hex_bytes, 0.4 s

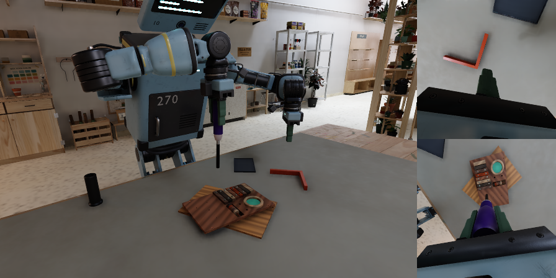R 22 167 690, 2 100 2, 49 1 -87, 34. L 328 317 932, 0 100 1, 11 -1 99, 0. Base. Camera 472, -1 31 95, 100 3 0

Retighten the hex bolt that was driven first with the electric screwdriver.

800800800800800800D0F800800800800800800FF8800800800
